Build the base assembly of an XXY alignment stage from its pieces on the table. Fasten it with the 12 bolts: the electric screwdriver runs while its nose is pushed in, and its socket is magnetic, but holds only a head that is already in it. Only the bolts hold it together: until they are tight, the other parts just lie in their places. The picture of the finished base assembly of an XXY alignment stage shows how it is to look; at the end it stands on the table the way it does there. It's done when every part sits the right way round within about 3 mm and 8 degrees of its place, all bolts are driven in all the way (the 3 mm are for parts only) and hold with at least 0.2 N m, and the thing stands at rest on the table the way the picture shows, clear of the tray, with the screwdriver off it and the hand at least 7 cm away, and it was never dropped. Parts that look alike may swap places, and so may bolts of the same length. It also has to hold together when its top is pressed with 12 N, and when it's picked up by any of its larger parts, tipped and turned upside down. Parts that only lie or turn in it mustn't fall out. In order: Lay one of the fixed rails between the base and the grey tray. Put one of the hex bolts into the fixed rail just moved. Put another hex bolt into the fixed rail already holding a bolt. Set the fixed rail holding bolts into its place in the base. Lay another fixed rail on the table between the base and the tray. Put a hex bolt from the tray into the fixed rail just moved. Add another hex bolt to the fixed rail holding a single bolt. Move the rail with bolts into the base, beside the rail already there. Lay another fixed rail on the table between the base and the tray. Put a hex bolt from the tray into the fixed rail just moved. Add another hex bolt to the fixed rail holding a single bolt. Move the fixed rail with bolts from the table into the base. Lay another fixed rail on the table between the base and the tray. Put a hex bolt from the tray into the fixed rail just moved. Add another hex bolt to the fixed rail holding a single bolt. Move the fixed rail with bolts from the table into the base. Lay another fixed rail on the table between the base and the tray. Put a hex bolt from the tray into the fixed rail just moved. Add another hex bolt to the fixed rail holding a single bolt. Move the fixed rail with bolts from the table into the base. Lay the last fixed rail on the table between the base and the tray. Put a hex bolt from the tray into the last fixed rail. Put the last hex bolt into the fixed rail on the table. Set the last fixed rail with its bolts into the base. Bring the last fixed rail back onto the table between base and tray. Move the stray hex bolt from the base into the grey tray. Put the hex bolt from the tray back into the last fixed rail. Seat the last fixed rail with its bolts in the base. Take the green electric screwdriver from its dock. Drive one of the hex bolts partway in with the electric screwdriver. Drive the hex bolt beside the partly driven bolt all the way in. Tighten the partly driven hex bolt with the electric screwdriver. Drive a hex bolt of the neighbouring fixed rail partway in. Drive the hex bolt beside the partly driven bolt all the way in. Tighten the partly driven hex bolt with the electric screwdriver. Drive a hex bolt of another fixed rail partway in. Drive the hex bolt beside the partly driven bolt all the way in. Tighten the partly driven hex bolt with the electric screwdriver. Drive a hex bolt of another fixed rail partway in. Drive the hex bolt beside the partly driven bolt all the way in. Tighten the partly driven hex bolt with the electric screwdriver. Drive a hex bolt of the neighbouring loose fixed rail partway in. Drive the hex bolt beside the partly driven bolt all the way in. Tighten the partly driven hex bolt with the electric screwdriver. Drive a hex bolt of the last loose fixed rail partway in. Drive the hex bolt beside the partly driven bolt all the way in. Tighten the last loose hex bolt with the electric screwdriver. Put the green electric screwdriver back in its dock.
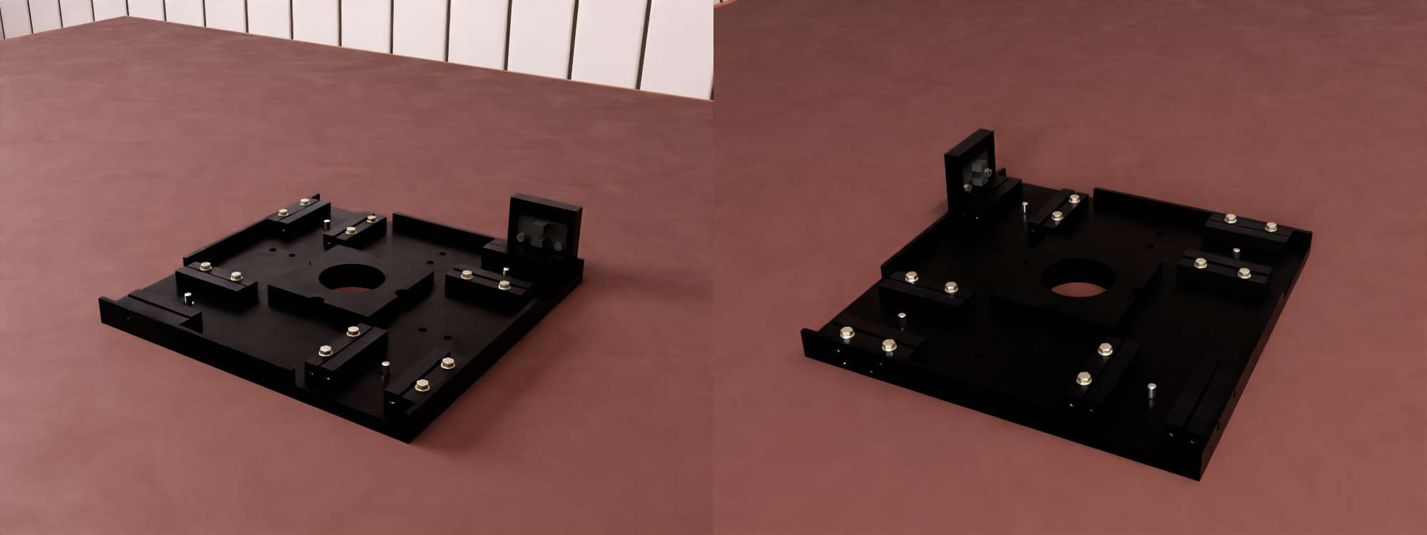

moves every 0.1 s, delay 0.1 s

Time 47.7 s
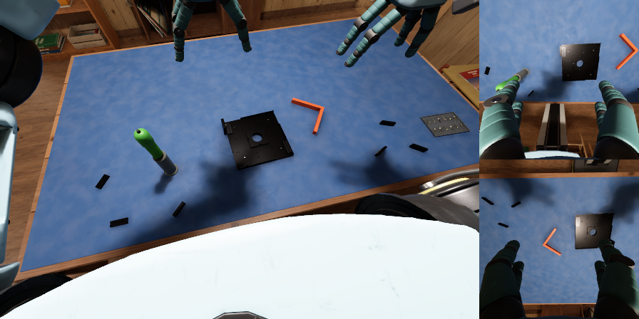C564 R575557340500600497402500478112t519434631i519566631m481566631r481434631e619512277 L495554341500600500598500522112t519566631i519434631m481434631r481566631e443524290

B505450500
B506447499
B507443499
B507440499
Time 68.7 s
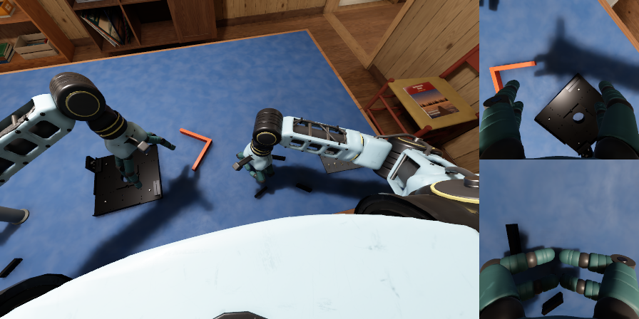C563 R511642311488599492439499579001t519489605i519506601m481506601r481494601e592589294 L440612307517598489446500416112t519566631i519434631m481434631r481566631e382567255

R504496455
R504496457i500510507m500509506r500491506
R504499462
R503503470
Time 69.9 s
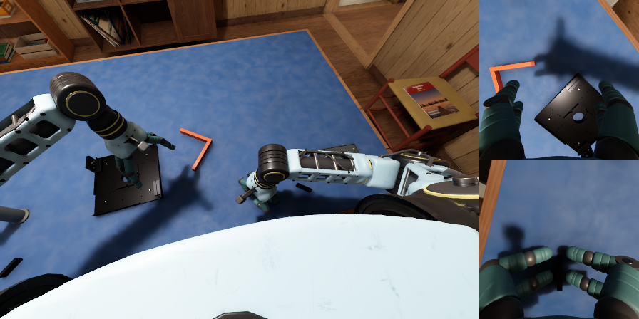C563 R513647293488599491439500579015t519484609i519516609m481516609r481484609e595592287 L440612307517598489446500416112t519566631i519434631m481434631r481566631e382567255

R504502495
R504501494
R504500495
R504500495
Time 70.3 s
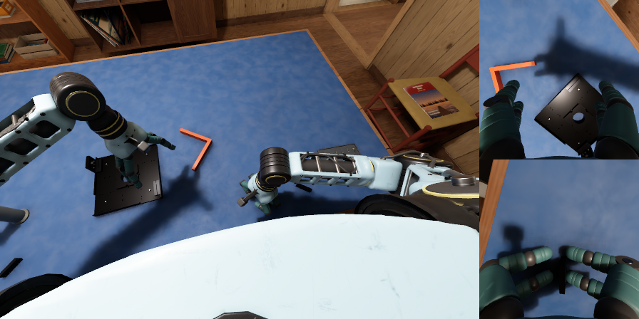C563 R514648291488599491438499579015t519484609i519516609m481516609r481484609e596591286 L440612307517598489446500416112t519566631i519434631m481434631r481566631e382567255

hold
Rt500492500i500507500m500507500r500493500
hold
Rt500494500
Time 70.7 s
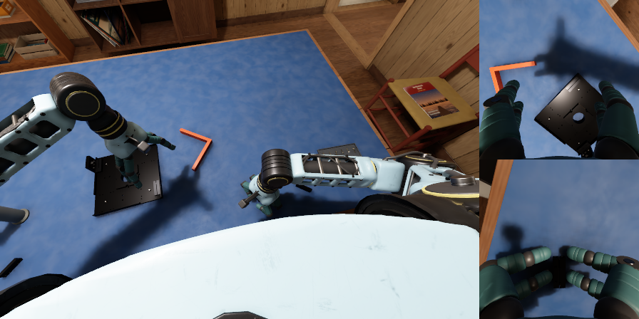C563 R515648291488599491438500579025t519479609i519520609m481520609r481480609e597591285 L440612307517598489446500416112t519566631i519434631m481434631r481566631e382567255

hold
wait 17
R501499499
R501496499
R501491499
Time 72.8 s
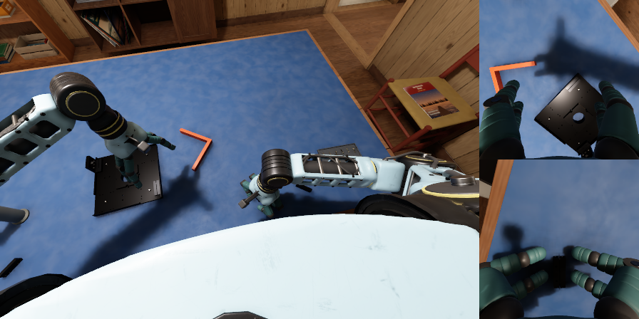C563 R515648290488599491438500579030t519477609i519523609m481523609r481477609e597591285 L440612307517598489446500416112t519566631i519434631m481434631r481566631e382567255

R502485500i500499500m500499500r500501500
R505478502t500503499i500495498m500496498r500504498
R509475506t500506497i500491495m500491496r500509496
R513475510t500508495i500488493m500488493r500512493
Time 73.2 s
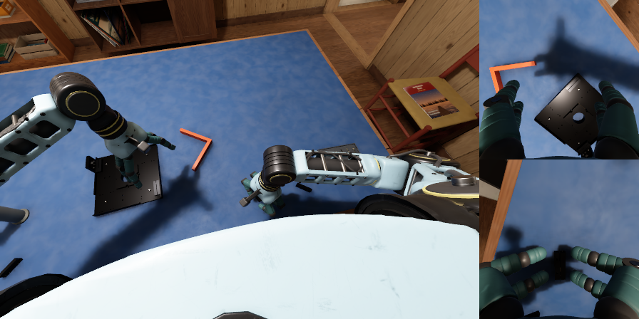C563 R516642291488599491439499579023t519480608i519519608m481520607r481480607e599589286 L440612307517598489446500416112t519566631i519434631m481434631r481566631e382567255

R516480513t500499501i500502501m500501501r500499501
R516488512t500497502
R514494509
R509498506m500504502r500496502
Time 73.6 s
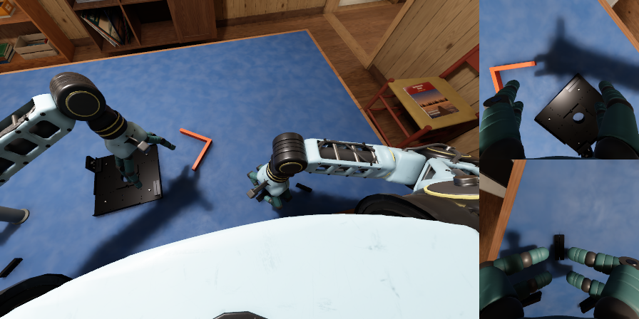C563 R521637295488599491438499579024t519479609i519520608m481519608r481481608e603584287 L440612307517598489446500416112t519566631i519434631m481434631r481566631e382567255

hold
Rm500501501r500499501
hold
hold
hold
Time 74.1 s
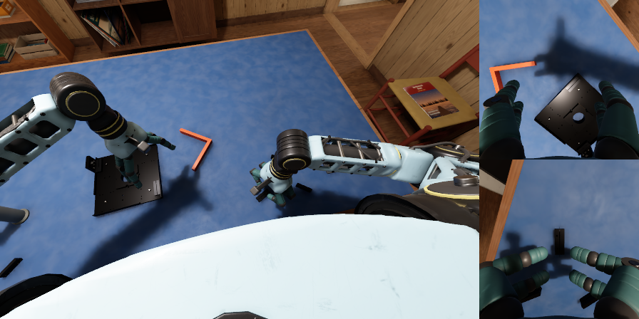C563 R522637296488599491439500579026t519479609i519521608m481521609r481479609e604583286 L440612307517598489446500416112t519566631i519434631m481434631r481566631e382567255

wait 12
R499501498
R496503496
R492507493
R487512489
R485515486
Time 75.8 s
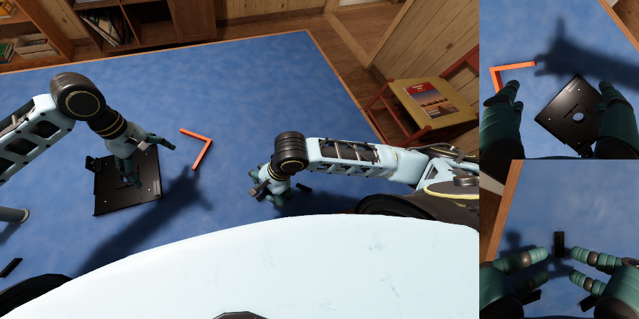C563 R520639294488599491438500579026t519479609i519521608m481521609r481479609e602586287 L440612307517598489446500416112t519566631i519434631m481434631r481566631e381567255

R484517486
R488517488
R492516492e492507500
R496515495
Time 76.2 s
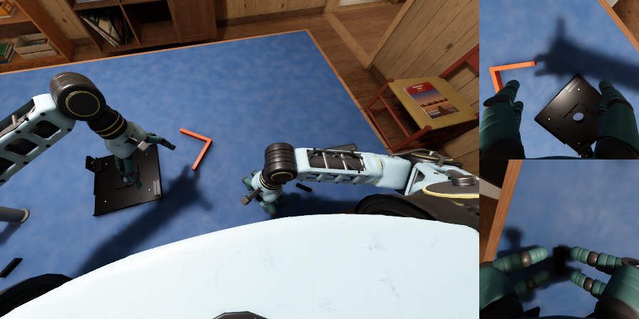C563 R516645291488599491438500579026t519479609i519521608m481521609r481479609e598590286 L440612307517598489446500416112t519566631i519434631m481434631r481566631e382567255

R498512498
R499509499
R500506500
hold
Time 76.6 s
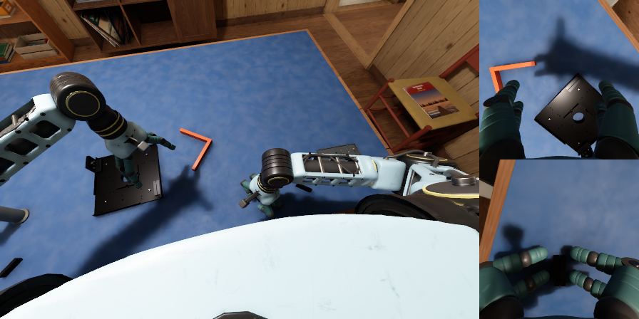C563 R515648291488599491439500579026t519479609i519521608m481521609r481479609e597591286 L440612307517598489446500416112t519566631i519434631m481434631r481566631e382567255

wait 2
R500500499t500502500i500498501m500498500r500502500
Rt500505500i500496501m500495500r500505500
Ri500495500
Rt500505500i500495500m500495500r500505500
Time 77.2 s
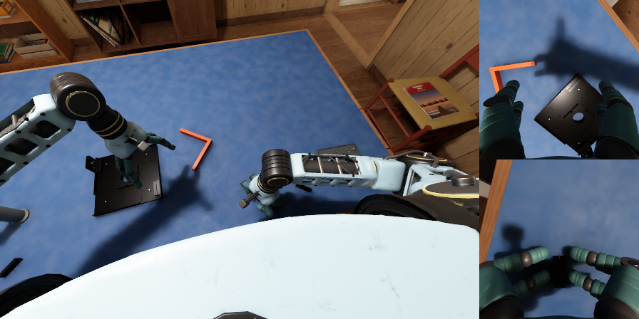C563 R515648291488599491438500579021t519482609i519519609m481519609r481482609e597591286 L440612307517598489446500416112t519566631i519434631m481434631r481566631e382567255

Rt500505500i500495500m500495500r500505500
Rt500505500i500495500m500495500r500505500
Rt500505500i500495500m500495500r500505500
Rt500505500i500495500m500501500r500505500
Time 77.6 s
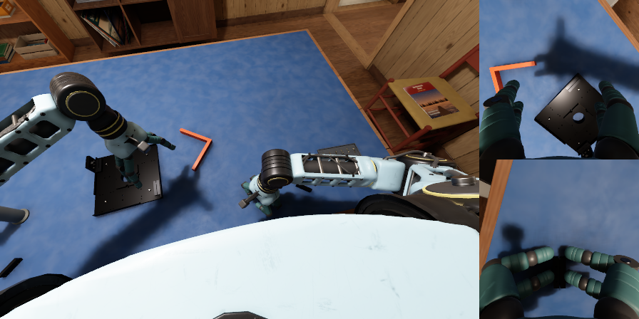C563 R515648291488599491438500579009t519488609i519513609m481513609r481487609e597591286 L440612307517598489446500416112t519566631i519434631m481434631r481566631e382567255

Rt500505500i500495500m500501500r500499500
Rt500505500i500495500r500499500
Rt500504500i500495500
Rt500500499i500499499m500498499r500502499
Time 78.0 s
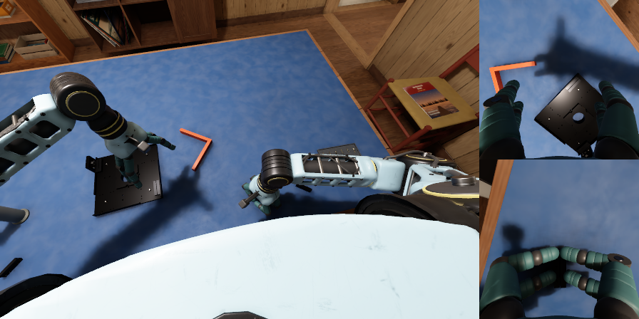C563 R515648291488599491439500579000t519494609i519508609m481514609r481488609e597591286 L440612308517598489446500416112t519566631i519434631m481434631r481566631e382567256

Rt500501498i500497497m500495498r500505498
hold
Rt500503499i500496498m500495498r500505498
Rt500503498i500496497m500495497r500506497
Ri500496497m500494497
Rt500503498i500495496m500494496r500507496
Rt500503498m500493496
Ri500494496m500492495r500508495
Rt500504498r500509495
Rt500504497i500493495m500491494r500509494
Rr500510494
Rt500505496i500492494m500490493r500510493
Rm500489493r500511493
Ri500491493m500489492r500512492
Rt500505496m500488492
Rt500506496
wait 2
R500500500
R500498500
R500496500
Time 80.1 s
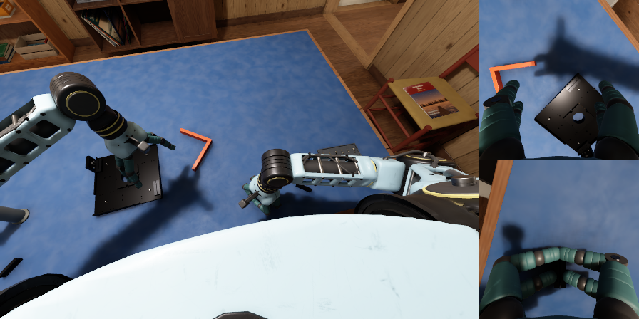C563 R515648291488599491439500579000t519495608i519506608m481512609r481489609e597591286 L440612307517598489446500416112t519566631i519434631m481434631r481566631e382567255

R500492500m500488491
R500488499r500512491
R498485502500501500500
R494484508500503500500
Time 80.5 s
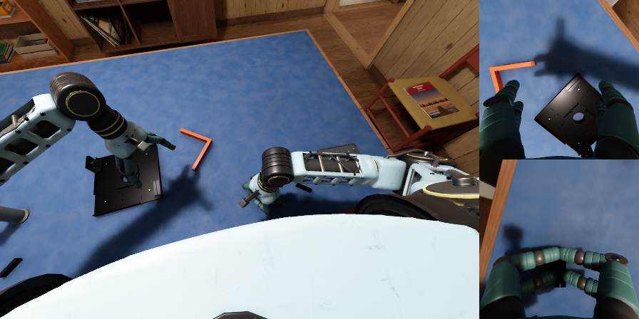C563 R515645291488599491439500579000t519495608i519506608m481513609r481489609e597590286 L440612307517598489446500416112t519566631i519434631m481434631r481566631e382567255

R488485517500505500500
R482487525500508500500
R475490534500511500500
R469493541500514500500
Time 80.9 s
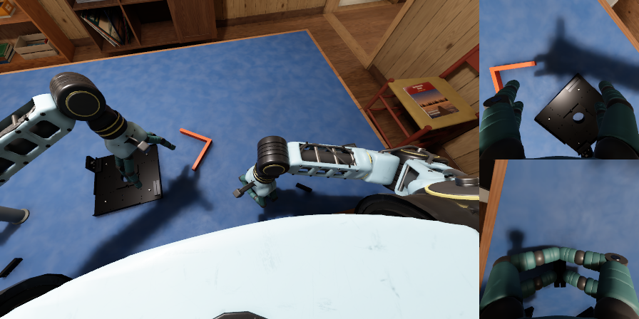C563 R510641298487599492445500583000t519495608i519506608m481513609r481489609e592592290 L440612307517598489446500416112t519566631i519434631m481434631r481566631e381567255

R465495548501515500500
R463497551501516500500
R462499552501517500500
R463500551501517500500
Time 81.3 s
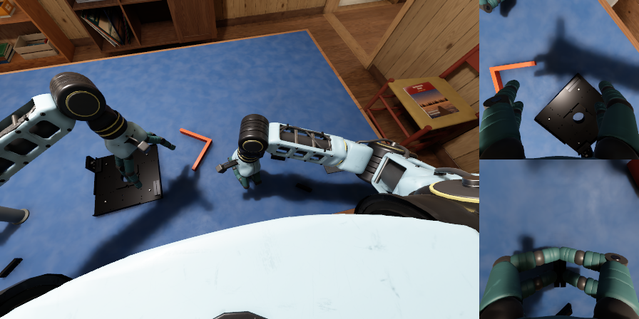C563 R501640311487599493457500590000t519495608i519506608m481513609r481489609e583594295 L440612307517598489446500416112t519566631i519434631m481434631r481566631e382567255

R465502548501516501500
R470504542501514501500
R476508534501511501500
R483511526501508500500
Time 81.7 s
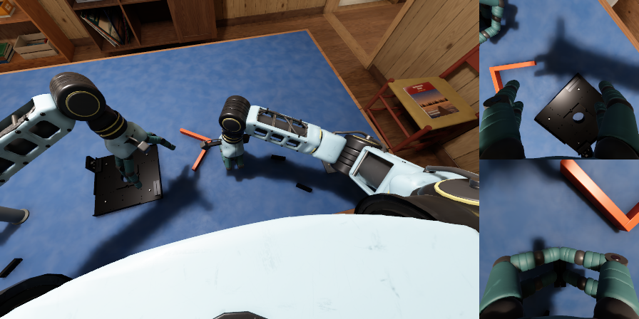C563 R491641326486599495472501596000t519495608i519506608m481513609r481489609e570595300 L440612307517598489446500416112t519566631i519434631m481434631r481566631e382567255

R490513518502505500500
R495514511
R499513505
R501511502501501501500
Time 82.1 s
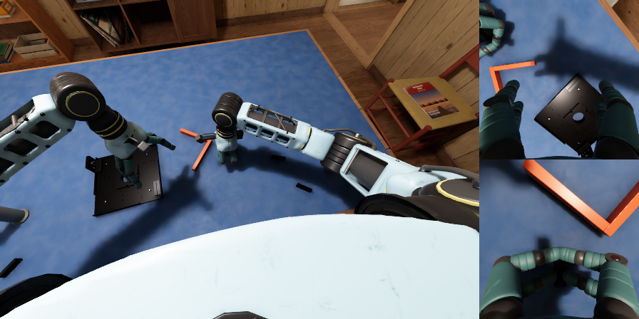C563 R487646332486599497478500598000t519495608i519506608m481513609r481489609e564595301 L440612307517598489446500416112t519566631i519434631m481434631r481566631e382567255

R501507500
R501505500
hold
hold
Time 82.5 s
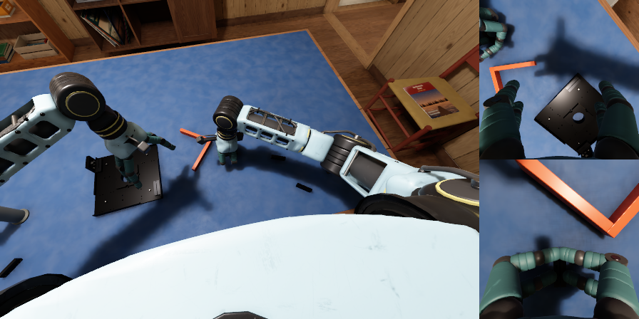C563 R487648332486599497479500598000t519495608i519506608m481513609r481489609e564595300 L440612307517598489446500416112t519566631i519434631m481434631r481566631e382567255

R501500499
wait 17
Rt500503497i500493494m500489492r500510492
Rt500496499i500501498m500497496r500502496
Rt500488501i500512501m500505499r500493499
Rt500487502i500515502m500508500r500490501
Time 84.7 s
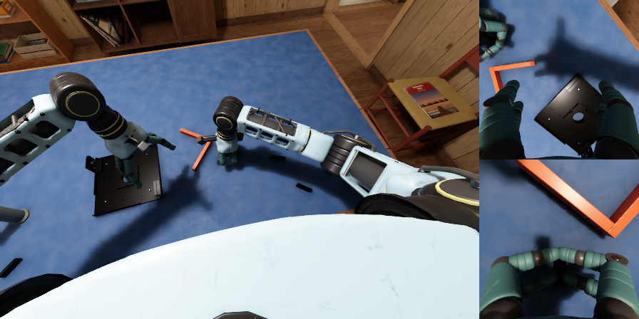C563 R487648332486599497479499598001t519491607i519508607m481513608r481488608e564595300 L440612307517598489446500416112t519566631i519434631m481434631r481566631e382567255

Rt500488502i500513502m500509501r500490501
hold
Rr500497500
Rm500501500
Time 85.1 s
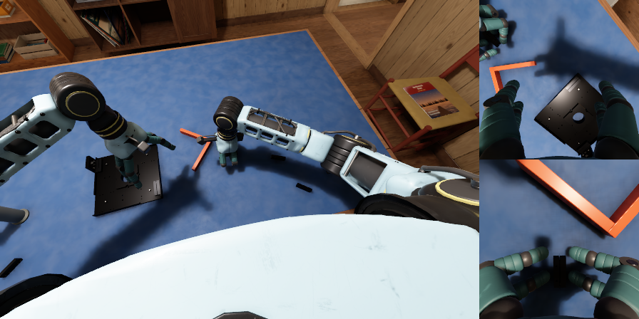C563 R487648332486599497479499598025t519479609i519520609m481521609r481479609e564595300 L440612307517598489446500416112t519566631i519434631m481434631r481566631e382567255

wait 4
R501498500
R501495500
R501491500
R502485499500499500500
R505478499500497500500
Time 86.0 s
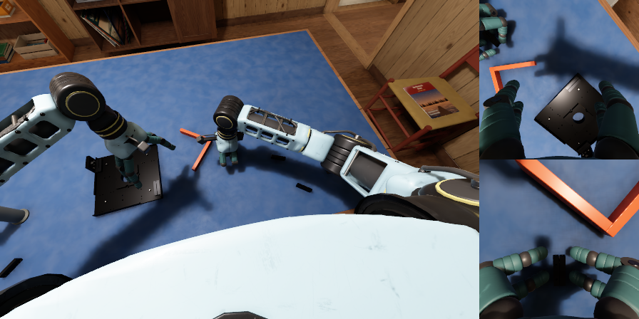C563 R487647332485599498479499598026t519479609i519521609m481521609r481479609e564595301 L440612307517598489446500416112t519566631i519434631m481434631r481566631e382567255

R510472499500493500500e509489508
R519472498500486500500t500505500i500495500m500490500r500510500
R530475497499477500500
R541483496499469500500t500505500i500495500m500495500r500505500
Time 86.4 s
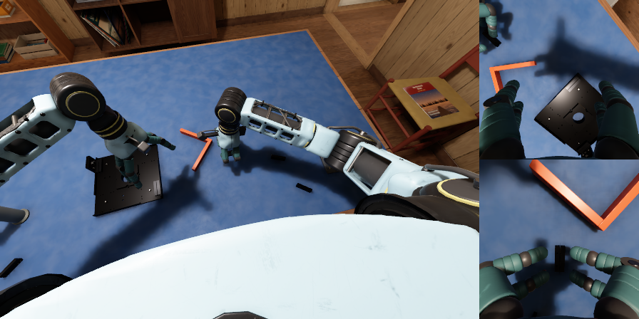C563 R491639332486599497470499595022t519481609i519519609m481517609r481482609e569592303 L440612307517598489446500416112t519566631i519434631m481434631r481566631e382567255

R551492495499462500500t500505500i500495500m500496500r500504500
R557500495499458500500t500505500i500495500
R560504495499457500500t500501499i500498499m500497499r500503499
R562503495499459500500t500503497i500494496m500493496r500507496
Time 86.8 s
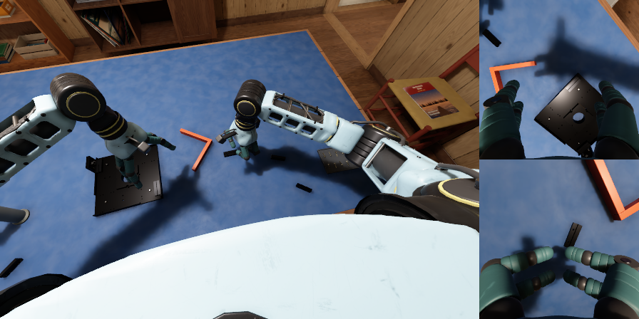C563 R505636330488599491436499577010t519487609i519513609m481512609r481488609e583587301 L440612307517598489446500416112t519566631i519434631m481434631r481566631e382567255

R563500497499462500500t500506496i500491494m500490494r500510494
R564497498498467500500t500506496i500491494m500491494r500509494
R565495499498471500500t500504498i500494497m500495497r500505497
R567496500497474500500t500497503i500505504m500505503r500495503
